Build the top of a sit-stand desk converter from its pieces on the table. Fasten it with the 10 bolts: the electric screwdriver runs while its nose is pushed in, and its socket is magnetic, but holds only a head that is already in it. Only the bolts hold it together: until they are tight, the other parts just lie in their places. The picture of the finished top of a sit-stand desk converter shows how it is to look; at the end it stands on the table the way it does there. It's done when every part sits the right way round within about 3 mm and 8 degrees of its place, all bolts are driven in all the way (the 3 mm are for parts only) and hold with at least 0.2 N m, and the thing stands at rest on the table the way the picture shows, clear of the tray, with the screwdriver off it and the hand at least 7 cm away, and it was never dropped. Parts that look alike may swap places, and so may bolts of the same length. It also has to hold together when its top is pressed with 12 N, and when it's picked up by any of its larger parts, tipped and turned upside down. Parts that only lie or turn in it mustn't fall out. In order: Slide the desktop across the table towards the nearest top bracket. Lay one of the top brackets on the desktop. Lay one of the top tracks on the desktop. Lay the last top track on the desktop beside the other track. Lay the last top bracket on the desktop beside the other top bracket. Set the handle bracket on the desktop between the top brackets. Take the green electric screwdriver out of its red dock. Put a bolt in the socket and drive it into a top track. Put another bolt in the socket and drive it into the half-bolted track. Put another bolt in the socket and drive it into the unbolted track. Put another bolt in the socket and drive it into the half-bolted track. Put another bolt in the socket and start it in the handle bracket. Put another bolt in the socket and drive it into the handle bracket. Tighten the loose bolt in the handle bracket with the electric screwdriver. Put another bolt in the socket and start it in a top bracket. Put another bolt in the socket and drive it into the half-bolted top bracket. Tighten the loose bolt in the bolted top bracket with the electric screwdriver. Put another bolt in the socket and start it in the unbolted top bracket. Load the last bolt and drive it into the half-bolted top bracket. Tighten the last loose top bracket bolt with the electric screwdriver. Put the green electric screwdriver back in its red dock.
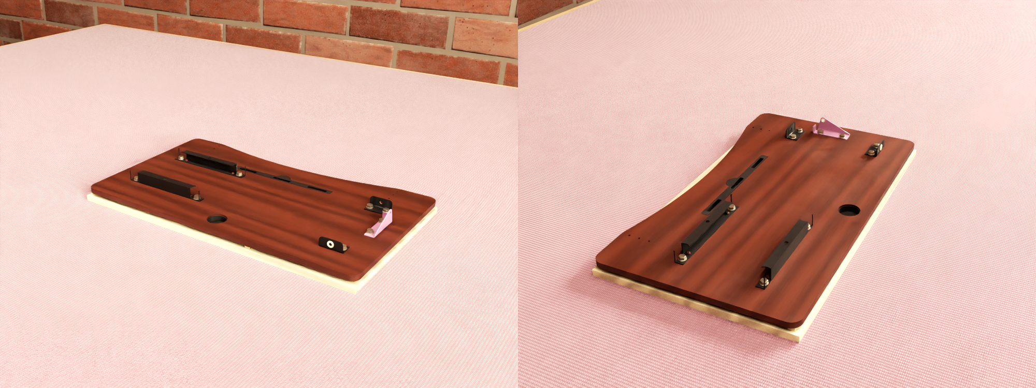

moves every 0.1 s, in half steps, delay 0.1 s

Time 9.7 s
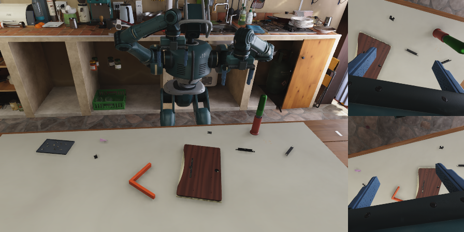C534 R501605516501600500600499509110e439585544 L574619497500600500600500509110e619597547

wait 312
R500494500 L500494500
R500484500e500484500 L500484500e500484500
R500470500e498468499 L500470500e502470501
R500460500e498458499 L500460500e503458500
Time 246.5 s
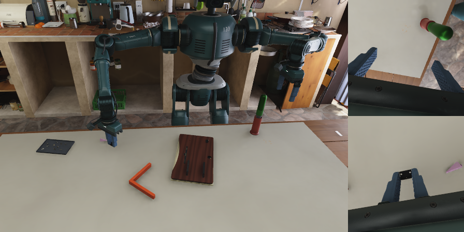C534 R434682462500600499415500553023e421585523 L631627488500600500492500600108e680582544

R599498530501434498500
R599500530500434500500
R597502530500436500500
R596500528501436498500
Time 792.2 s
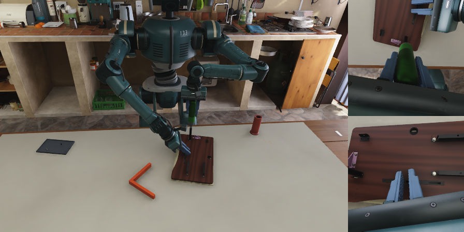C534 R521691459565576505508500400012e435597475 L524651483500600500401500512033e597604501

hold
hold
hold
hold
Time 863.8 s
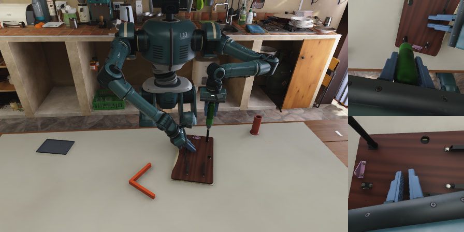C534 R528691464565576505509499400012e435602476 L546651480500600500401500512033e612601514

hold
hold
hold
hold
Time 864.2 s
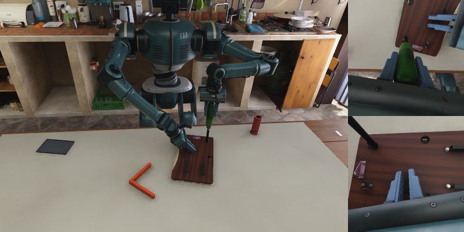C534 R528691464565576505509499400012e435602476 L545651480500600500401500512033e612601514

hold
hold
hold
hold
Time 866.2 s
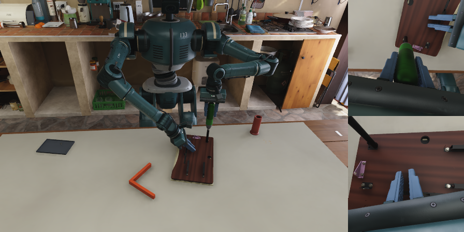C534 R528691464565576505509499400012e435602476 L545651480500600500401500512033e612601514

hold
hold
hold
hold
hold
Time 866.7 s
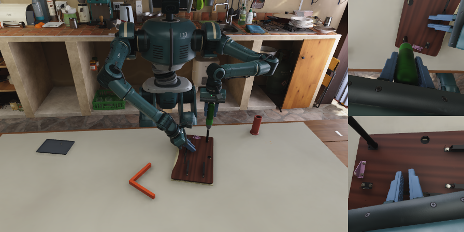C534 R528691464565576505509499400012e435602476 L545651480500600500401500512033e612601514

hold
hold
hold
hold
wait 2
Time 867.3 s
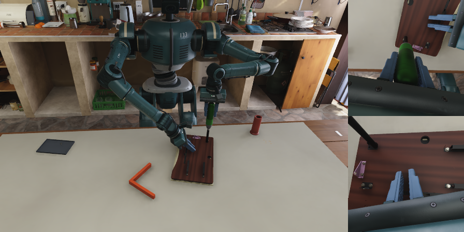C534 R528691464565576505509499400012e435602476 L545651480500600500401500512033e612601514

hold
hold
hold
hold
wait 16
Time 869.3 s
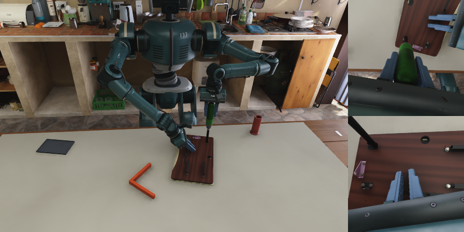C534 R528691464565576505509499400012e435602476 L545651480500600500401500512033e612601514

hold
hold
hold
hold
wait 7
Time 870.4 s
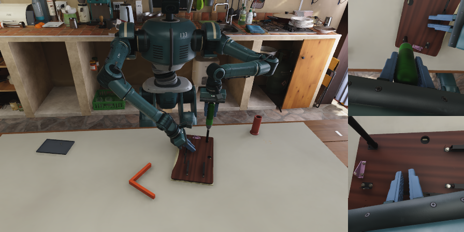C534 R528691464565576505509499400012e435602476 L545651480500600500401500512033e612601514

hold
hold
hold
hold
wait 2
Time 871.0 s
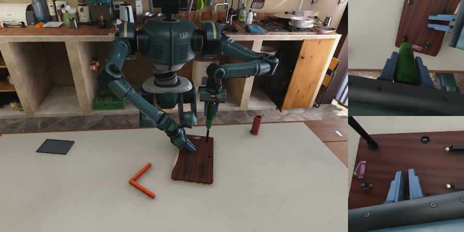C534 R528691464565576505509499400012e435602476 L545651480500600500401500512033e612601514

hold
R500502500 L500500500
R498504499 L502494501
R498506499 L503484500
L501474498
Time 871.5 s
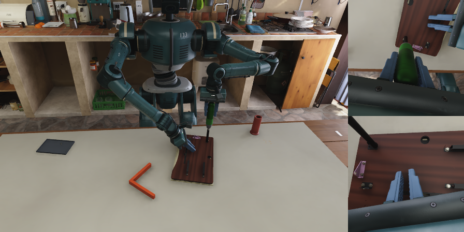C534 R528691464565576505509500400012e435602476 L546650480500600500401500512033e612601514

L501462506
L502456518
L502458521
L503470517
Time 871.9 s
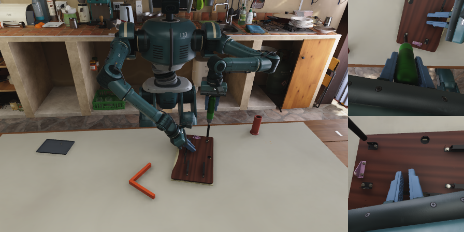C534 R528691464565576505509500400012e435602476 L546642483500600500401500512033e613598514

R498494499 L501484508
R498476499
R500456500
R498448503502502501497
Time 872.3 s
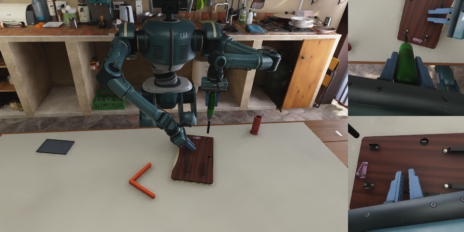C534 R527687464565576505509500400012e435600475 L546640484500600500401500512033e614597514

R478454504509510509506
R444468506516524522500 L500498500
R417480509522536531500
R401488510526546536500
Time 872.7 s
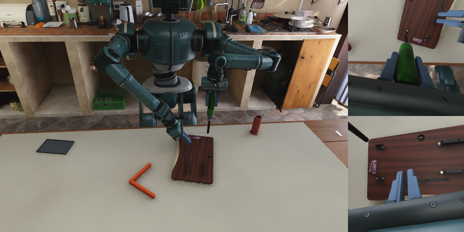C534 R517679465555583504492510401008e436579475 L546640484500600500401500512033e614597514

R397492509525550538500e513414517
R399492506521548535500e488442516
R399492506517548535500e466464513
R395488505516552536500e452474512
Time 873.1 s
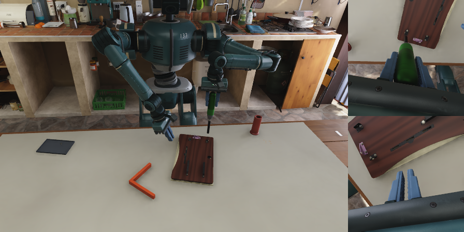C534 R498677467536593502459518411008e436567478 L546640484500600500401500512033e614597514

R394486507512556538500e449480512
R392490506507558537500e446488513
R393492504504560535500e445494515
R398496505502562528500e441504514
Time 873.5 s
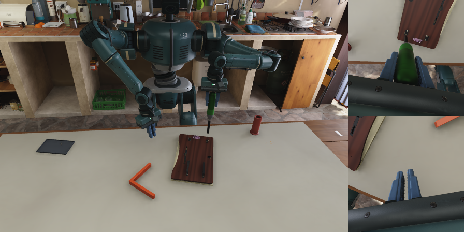C534 R475674468511599500423509437008e425562480 L546640484500600500401500512033e614597514

R402496506500564524500e434510516
R406498506497564518500e426516520
R413502508495566514500e417524529
R418504507494566508500e406538538
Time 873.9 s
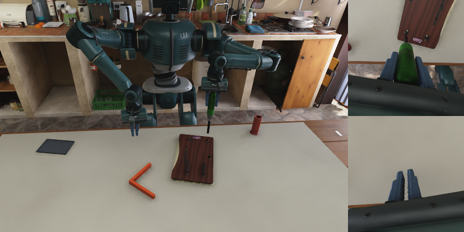C534 R455674469496600498402495480008e410563484 L546640484500600500401500512033e614597514

R420506504493568503500e398552549
R422508503492568497500e397560561
R423512504492568497500e402564570
R428510504494568495500e415564577
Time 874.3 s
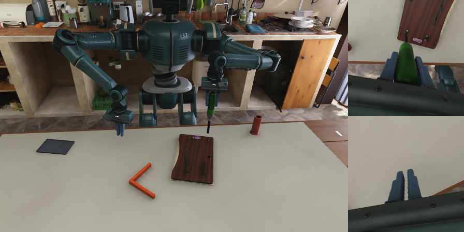C534 R436675470494600496407496536008e384577499 L546640484500600500401500512033e614597514

R430510504494568495500e427560580
R432510502492566494500e441552581
R432510505493566493500 Le500496500
R432506505495568494500e462522569
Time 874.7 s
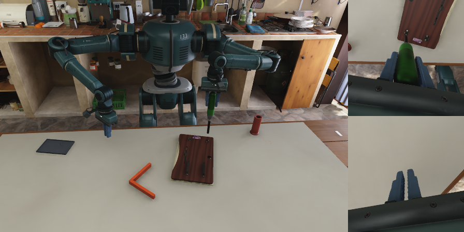C534 R422677471496600494431501572008e373586512 L546641484500600500401500512033e614598514

R432506502495568494500 Le502490501
R432512502496568492500e475518561
R431506500496566492500
R429508503497566493500
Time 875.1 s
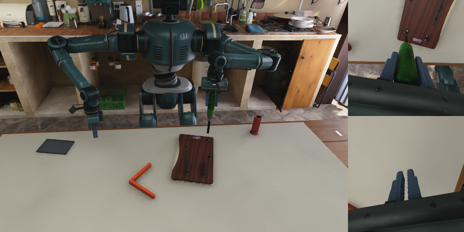C534 R408679472498600492475507597008e367589526 L546640484500600500401500512033e614597514

R430504501496568492500e488500548
R429510503497568490500
R430512504497566490500
R432510502497566490500
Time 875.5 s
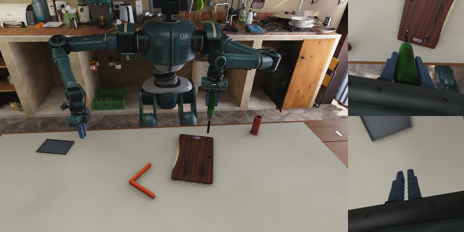C534 R393681473501600491526509596008e364590536 L546640484500600500401500512033e614596514

R431506500497568490500
R430508498500568490500
R430510501500566490500
R429510503500566490500
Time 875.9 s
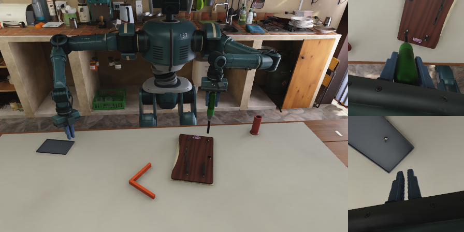C534 R378682473503599489570506572008e363591543 L546640484500600500401500512033e614597514

R436514503500562490500
R446528503499550492500
R462538502499532494500
R482536502501514498500
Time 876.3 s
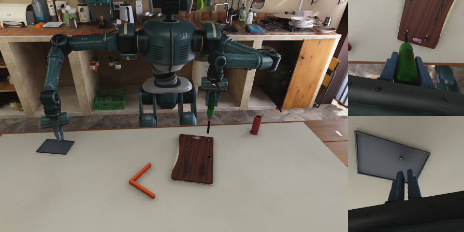C534 R364688473505599486593500536008e363591543 L546640484500600500401500512033e614597514

R497526500500504500500
R502514501
hold
hold
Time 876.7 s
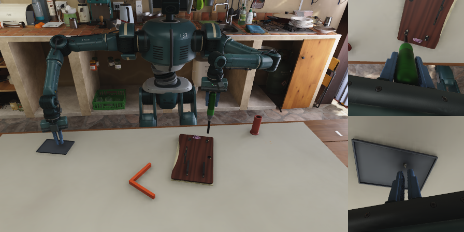C534 R364692473505599486594500534008e363591541 L546640484500600500401500512033e614597514

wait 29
R499504502
R499508502
R500510503
R500508503
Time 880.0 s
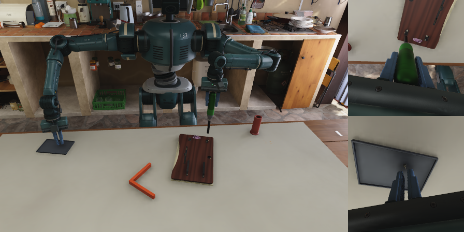C534 R364692474505599486594500534008e363592540 L546640484500600500401500512033e614597514

R500508503
R500506500
R500506500
R502506501
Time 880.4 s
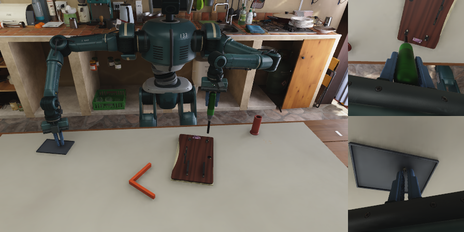C534 R364694474505599486594500534008e363592539 L546640484500600500401500512033e614597514

R500506503
R499504502
R499504502
R499504502
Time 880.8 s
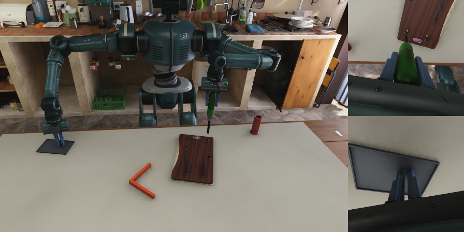C534 R364695474505599486594500534008e363592539 L546640484500600500401500512033e614597514

R500500500
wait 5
R500500500500500500492
hold
hold
hold
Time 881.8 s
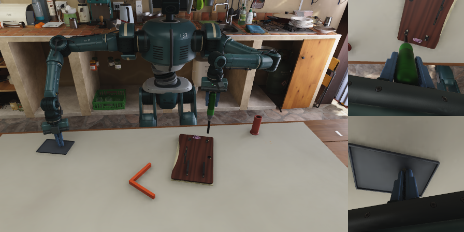C534 R364695474505599486594500534002e363592539 L546640484500600500401500512033e614597514

hold
hold
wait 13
R500492500 L491496499
R500476500 L471492492
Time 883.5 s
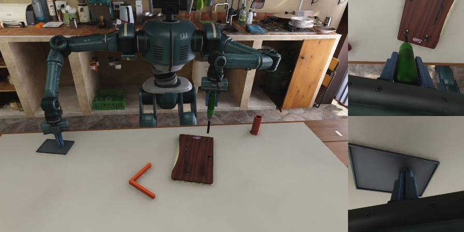C534 R364695474505599486594500534002e363592539 L546640484500600500401500512033e614597514

R506460499500492500500 L449484485
R517456497500476497500 L428480480
R532464496499458494500 L412476476
R544482497499444492500 L401474473e418474433
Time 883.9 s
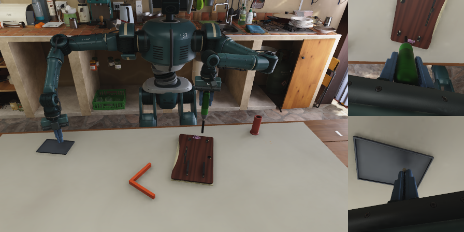C534 R367687474508599487589499545002e362591544 L534637481500600500401500512033e601596502

R550496496496436492500 L397472472e411458438
R552500493493432490500e502502484 L394472475
R555500493491432489500 L396474477
R556498491488434489500 L401472473
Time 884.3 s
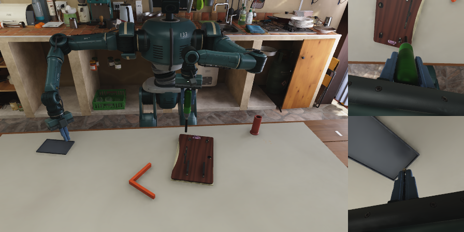C534 R377686473520597489559497581002e363591541 L512632475501600500401501512033e581589490

R557498492487434491500 L405472471
R556496494485434489500 L407478472
R554494494484434488500 L407482472499500502500
R552494493481434486500 L403482470
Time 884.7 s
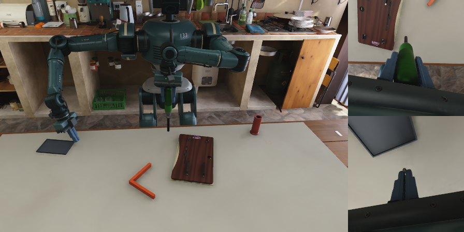C534 R388685471530595492519502598002e363591538 L494627470501600500401501512033e565586486

R554498494478436486500 L415494471
R552500496477438488500 L439520478
R551500495475438487500 L468538487
R550498492473438486500 L490536493
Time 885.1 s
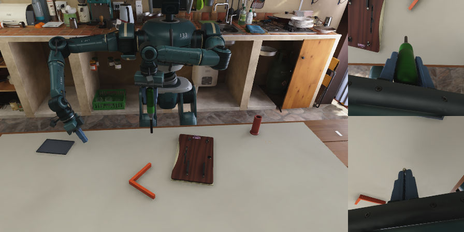C534 R399685470541591494474518595002e364592534 L476627465501600500401501512033e547584485

R551498490471438486500 L498524496
R552498493469440485500
R552498493467442484500
R555498493465444484500
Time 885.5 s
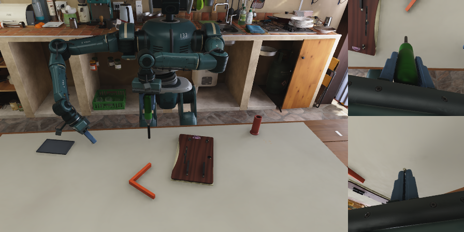C534 R410685468552585497439540568002e366594528 L475633464500600500401500512033e546587485

R555500495463444483500
R554498497463444483500
R551498495460446483500
R552496496458448482500
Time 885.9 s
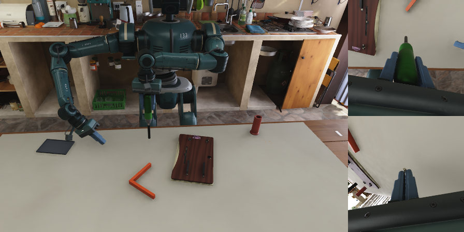C534 R421684467563578500425561525002e368596524 L475633464500600500401500512033e546587485

R552496496457450481500
R552494493456452483500
R553496491454452482500e514516478
R550496492452454480500
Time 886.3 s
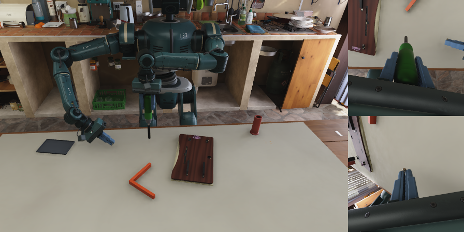C534 R433684465572570502433570477002e370600520 L475633464500600500401500512033e546587485

R549496494451456479500
R547496492450458481500
R549496494448458480500
R551494495446460479500
